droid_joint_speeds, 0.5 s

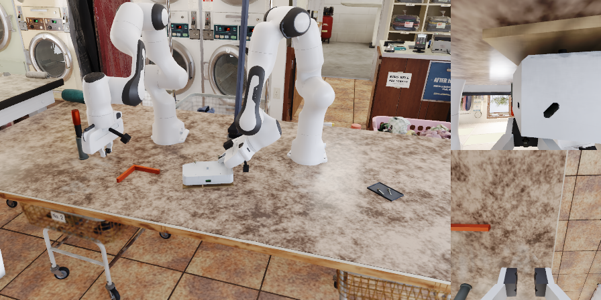R joints 1 12 3 124 -1 44 -84, 620 -321 202, 0 0 -100, 100 -2 0, 17. L joints 62 14 -17 156 142 50 12, 318 25 75, 17 -82 -55, 98 20 0, 4. Camera 1658 477 808, -85 -28 -44, -31 95 0

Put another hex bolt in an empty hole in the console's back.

[0.00, 0.00, 0.00, 0.00, 0.00, 0.00, 0.00, 0.79, 0.00, 0.01, 0.00, 0.00, 0.00, 0.01, 0.00, 0.77]
